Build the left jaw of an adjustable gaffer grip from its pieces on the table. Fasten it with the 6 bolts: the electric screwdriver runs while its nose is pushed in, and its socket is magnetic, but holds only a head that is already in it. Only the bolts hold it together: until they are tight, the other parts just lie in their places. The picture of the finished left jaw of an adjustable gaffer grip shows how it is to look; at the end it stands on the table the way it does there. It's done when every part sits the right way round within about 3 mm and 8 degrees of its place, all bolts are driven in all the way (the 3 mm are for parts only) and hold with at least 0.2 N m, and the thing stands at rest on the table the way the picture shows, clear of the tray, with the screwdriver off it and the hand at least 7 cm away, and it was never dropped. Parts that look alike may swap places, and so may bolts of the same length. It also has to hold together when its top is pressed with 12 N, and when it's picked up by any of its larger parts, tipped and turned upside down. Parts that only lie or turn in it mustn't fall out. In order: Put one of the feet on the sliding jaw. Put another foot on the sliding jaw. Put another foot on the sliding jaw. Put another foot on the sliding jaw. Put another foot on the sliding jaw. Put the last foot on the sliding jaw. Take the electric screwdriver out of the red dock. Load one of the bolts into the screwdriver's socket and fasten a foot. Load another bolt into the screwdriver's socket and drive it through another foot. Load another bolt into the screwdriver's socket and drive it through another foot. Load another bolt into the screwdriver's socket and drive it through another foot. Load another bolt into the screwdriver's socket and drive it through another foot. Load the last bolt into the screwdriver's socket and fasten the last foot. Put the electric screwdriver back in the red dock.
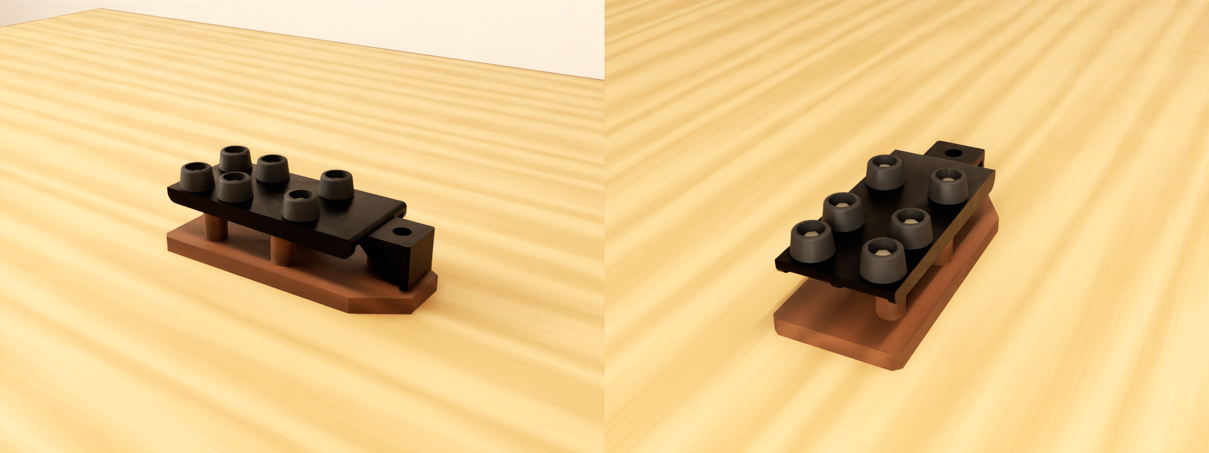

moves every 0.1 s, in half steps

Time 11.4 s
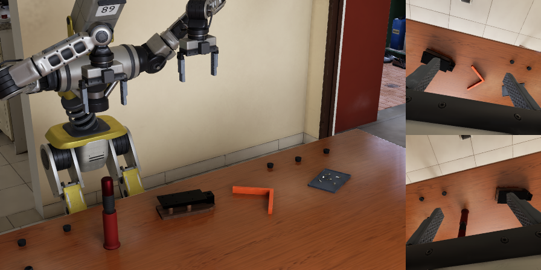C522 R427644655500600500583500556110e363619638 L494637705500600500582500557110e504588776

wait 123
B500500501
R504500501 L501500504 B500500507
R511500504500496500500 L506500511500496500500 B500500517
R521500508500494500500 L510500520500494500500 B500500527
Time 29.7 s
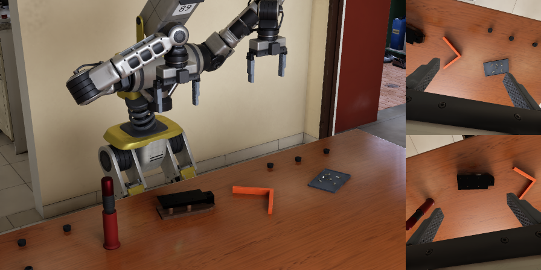C522 R477644654500600500586500552110e415621635 L547637701501600500585499552110e556586772

R514500503500496500500 L508500514500496500500 B500500440
R516500503500496500500 L509500516500496500500 B500500447
R520500504500494502500 L511500516500494500500 B500500455
R522500504500494500500 L515500519500494500500e502498521 B500500462
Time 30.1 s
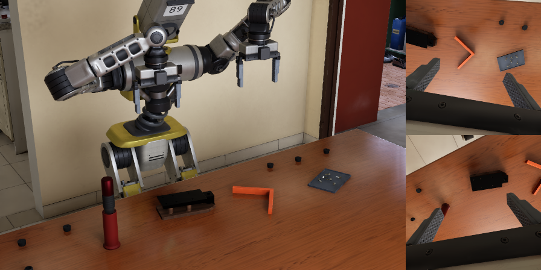C522 R464644652500600500591500540110e400621642 L539637689501600500591499541110e559586758

R524500505500494500500 L516500521500494500500 B500500470
R524500503500494500500 L514500523500492500500 B500500479
R528500503500492500500 L516500523500492500500 B500500488
R528500503500492500500 L518500524500492500500
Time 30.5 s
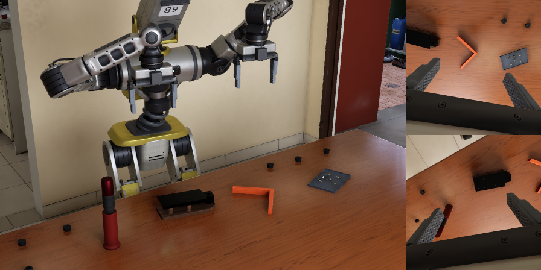C522 R463644652500600500592500539110e398620645 L538637688501600500592499539110e561586756

R526500503500492500500 L516500521500492500500
R520500504500494500500 L511500516
R510500502 L506500509500498500500
hold
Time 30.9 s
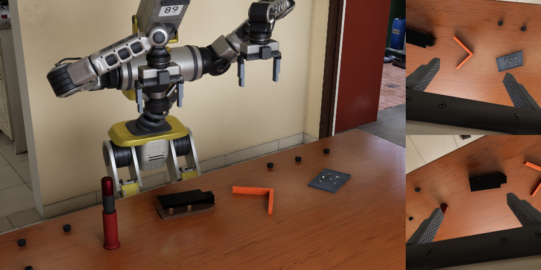C522 R467644652500600500591500543110e402620645 L541637691501600500590500543110e562588760

hold
L500500500
hold
hold
R502500500
R500500500
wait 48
L502500498498502500500
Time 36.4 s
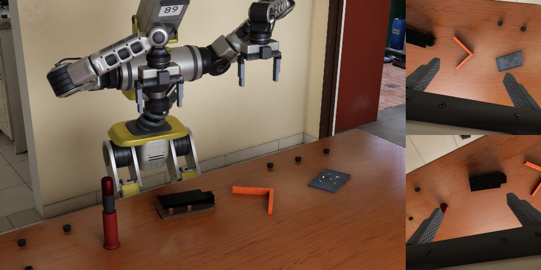C522 R467644652500600500591500542110e402620645 L541637691501600500590500543110e562588760

L506502499498504500500
L511502498496506499500
L515504497494508499500e502502513
L519504496492512498500
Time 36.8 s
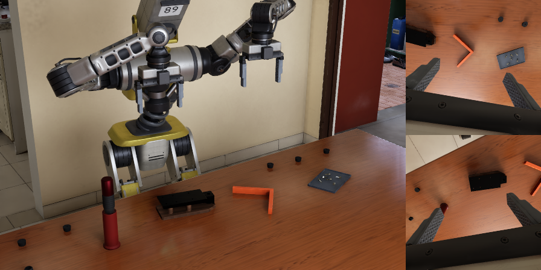C522 R467644652500600500591500542110e402620645 L543637691501600497592500539110e563588762

L523504496490514498500e504504519
L525506495488518498500
L530506494487520495500e505506525
L534506494485522495500
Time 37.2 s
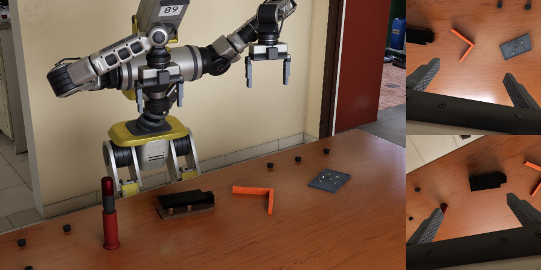C522 R467644652500600500591500542110e402620645 L549638690502599488596501526110e565590766

L536506493483526493500e506510530
L538508493483528493500e506510530
L538508493482530490500e508514532
L540510493482532488500e510520534
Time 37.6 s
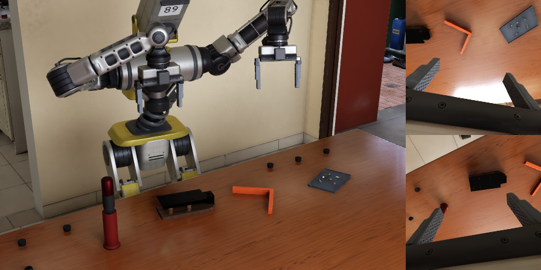C522 R467644652500600500591500542110e402619645 L557640688503597475600498506110e567593773

L542512494481536484500e510524534
L542512492479538482500e512526535
L540512492479542480500e512530535
L536514491478544477500e512532535
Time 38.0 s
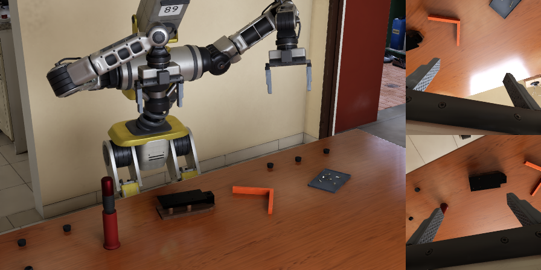C522 R467644652500600500591500542110e402620645 L566643686506591459596484478110e569599781

L534516490479546473500e510536534
L531516488477548471500e510540532
L525516487476548467500e512544531
L521514484475550463500e513546529
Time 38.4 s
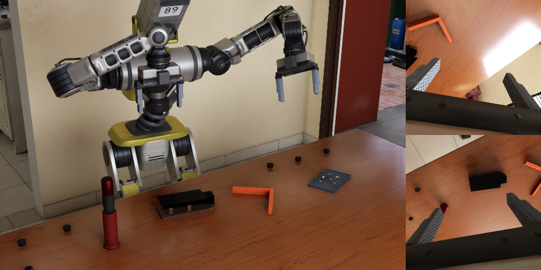C522 R467644652500600500591500542110e402620645 L573646684506581442577459451110e572607788

L516514481473552460500e511550527
L511512476470552454500e510554522
L504506470466552446500e510558520
L497496463461552439500e511564514
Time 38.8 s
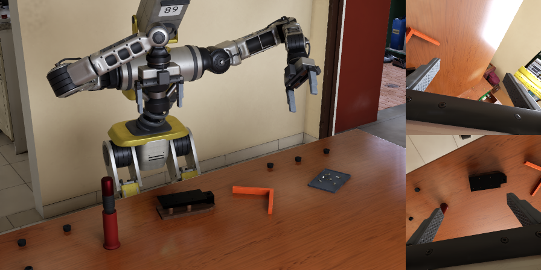C522 R467644652500600500591500542110e402620645 L575649679505564423535427442110e574619793

L492480456452550432500e511570508
L485460452445542428500
L480440455440534431500e509558496
L472428464440526440500
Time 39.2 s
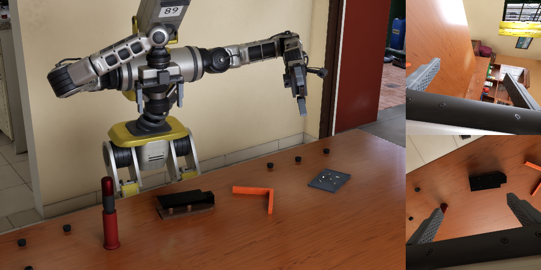C522 R467644652500600500591500542110e402620645 L572641669500527404475407474110e576633794

L465424473445522449500e507538487
L452428483450524456500
L440434493453528458500
L429446500457532459500
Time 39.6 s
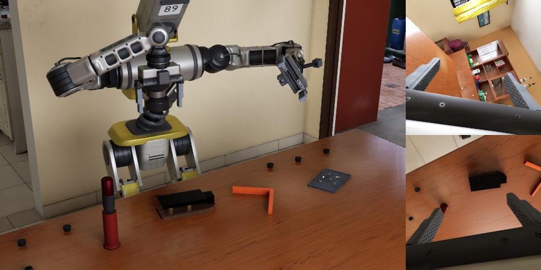C522 R467644652500600500591500542110e402619645 L561626665485490402443420517110e578640790

L415458508461536458500
L397476517464542452500
L394498522471544452500
L395516529477544451500
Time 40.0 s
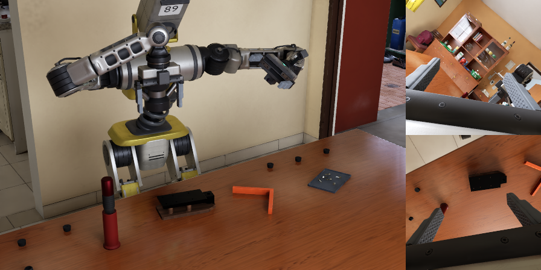C522 R467644652500600500591500542110e402619645 L541620668452476416431451553110e579642785

L398534533484544448500
L405552537488544447500e508496471
L417566539492544446500
L431578540497542444500e506490471
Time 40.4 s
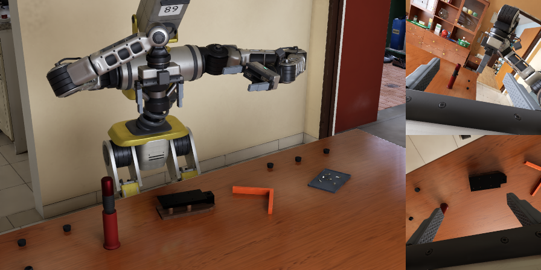C522 R467644652500600500591500542110e402619645 L520630676421494439440484579110e581643779

L447590541501540443500
L464596540503538442500e505484473
Re502506500 L485598538507534440500
L503596535509530441500e505480474
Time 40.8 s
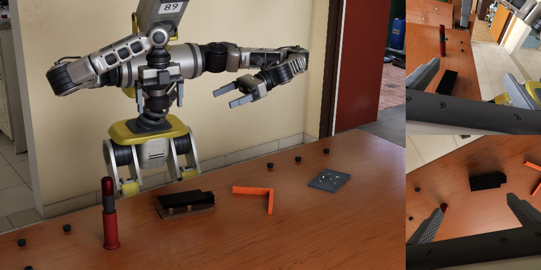C522 R467644652500600500591500542110e402619645 L512650684413532464463503593110e582641773

L519594530511524441500
L531584528511520443500e502472480
Re502506502 L544578527513518443500
L555566523511516445500e499474484
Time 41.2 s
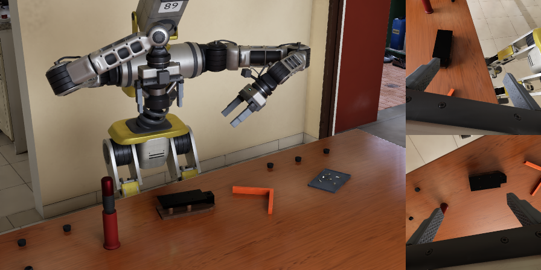C522 R467644652500600500591500542110e402619645 L518669691430569481481507598110e582637768

Re502506502 L562558518512510447500
L566544517510508449500e498468487
L566538515511506453500
L565524511508504457500e498472489
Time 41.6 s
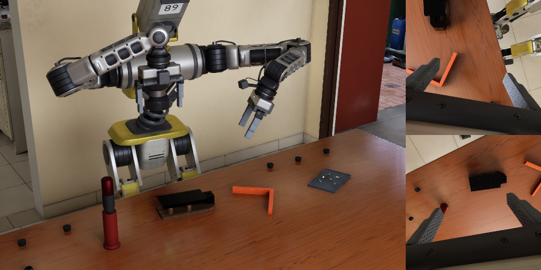C522 R467644652500600500591500542110e402619645 L532679694460591491490505599110e582631766

L561522512510502461500
L557512509507500465500e497482493
L554508506506500469500
L546504505505500473500
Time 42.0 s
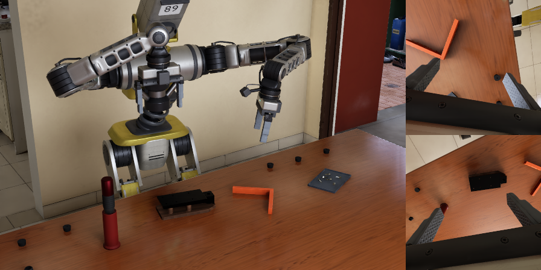C522 R467644652500600500591500542110e402620645 L545683696485599497491502600110e582628764

L538502505504498478500e497488495
L530500504503498482500
L522498502502500488500
L514498503502500492500
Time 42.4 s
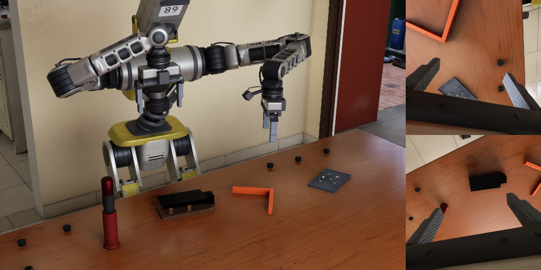C522 R467644652500600500591500542110e402620645 L552683697498600499491500600110e581626764

hold
L502500500
hold
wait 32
R500500500500500500460
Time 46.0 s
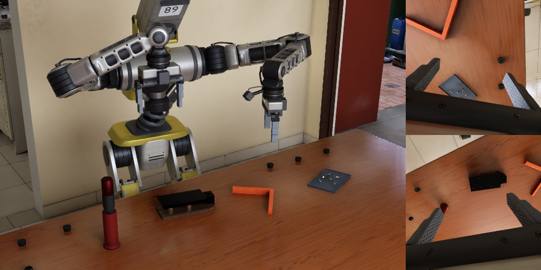C522 R467644652500600500591500542110e402620645 L553683697500600500491500600110e581626764

R491506494500506500460e485494503
R480516488500512500460e466488506
R459528478500522500470e440484513
R443538469500534500500e421484519
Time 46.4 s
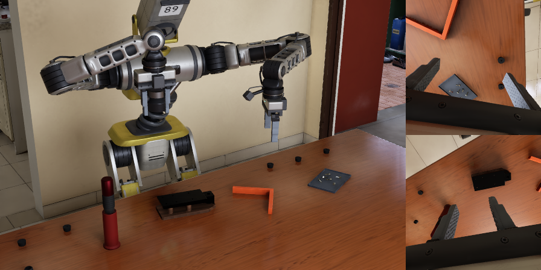C522 R463648650500600500594500534041e395618646 L553683697500600500491501600110e581626764

R430544460500540500500
R427546457500542500500e421520519
R425552457500542500500
R425550457500542500500
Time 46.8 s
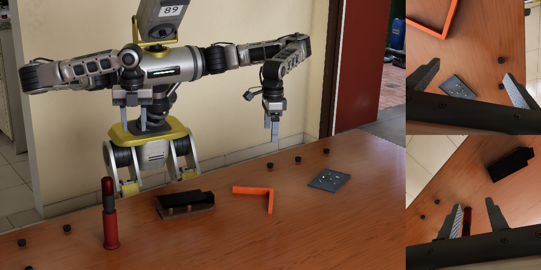C522 R447658641500600500600500503042e378621651 L553683697500600500491500600110e581626764

R425552457500544500500
R423554457500546500500
R423554457500546500500
R423552457500548502500
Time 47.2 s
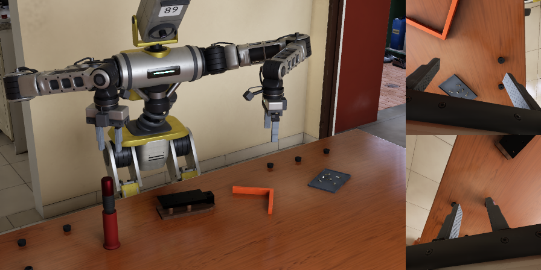C522 R430670632501600500595499470042e364629657 L553683697500600499491501600110e581626764

R423552455500548502500
R425552455500546500500
R425552455500546500500
R425552457498546500500
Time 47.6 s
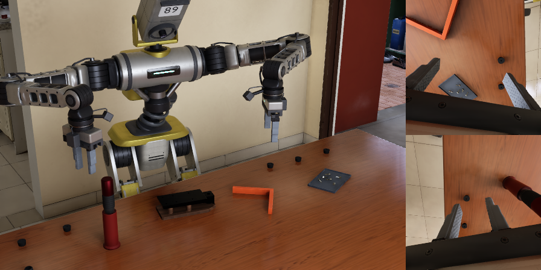C522 R414681622500600501579500438042e355634664 L553683697500600499491501600110e581626764

R424554459500546502500
R422554459500546502500
R423552455500544500500
R422548450498542500500
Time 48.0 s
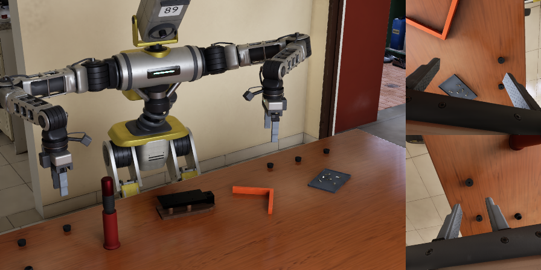C522 R397693612500600501553501415042e351637668 L553683697500600500491500600110e581626764

R424550451498542500500
R425550455500544502500
R430550460500544502500
R438550464498544500500
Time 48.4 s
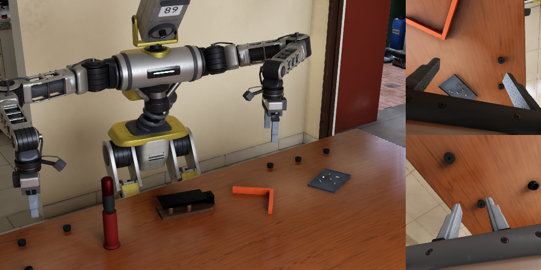C522 R381703603500600501523501403042e351639668 L553683697500600500491500600110e581626764

R452548472498532500500e510502490
R469544482500516500500
R483536491
R493530497
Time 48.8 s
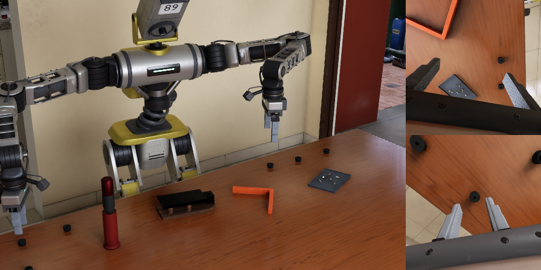C522 R373713598500600501507501400042e354641666 L553683697500600500491500600110e581625764

R500516500498500502500
hold
R500500500
hold
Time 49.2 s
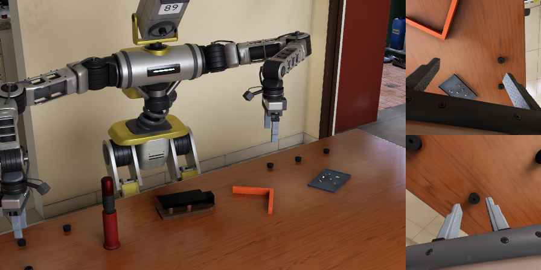C522 R373715598500600500507500400042e354641666 L553683697500600500491500600110e581625764

hold
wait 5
R500506500
R498516500
R498526498
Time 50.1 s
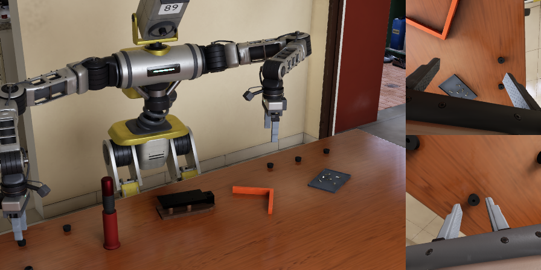C522 R373717598500600500507500400042e354642665 L553683697500600500491500600110e581625764

R498532498
R500528498
R500522500
R500514500
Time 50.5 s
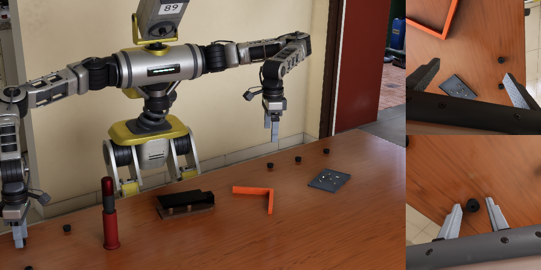C522 R372723598500600500507500400042e356643664 L553683697500600500491500600110e581625764

hold
hold
R500498500500500500477
hold
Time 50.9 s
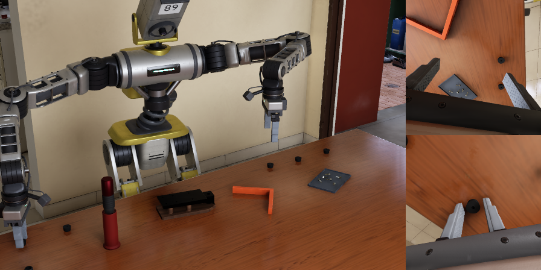C522 R372723598500600500507500400022e356644664 L553683697500600500491500600110e581625764

hold
hold
hold
R500500500500500500496
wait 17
R500492500 L496500497500500502460
R500478502 L493500495499498504460
R502466509500502498500 L488498489497498507460
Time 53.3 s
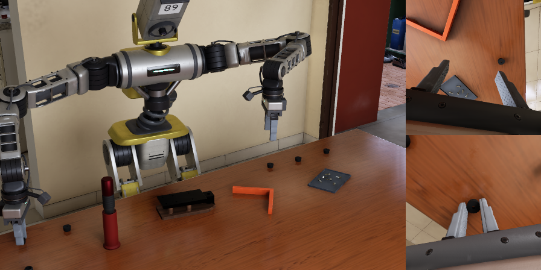C522 R372721598500600500507500400022e355643664 L552683697499600499490501600069e581625763

R510460520503504494500 L483498482494496511472
R523462541509508485500 L476496477493494515500
R537470564513516476500 L471494472492494519500
R543476582518522471500 L466492467490494522500
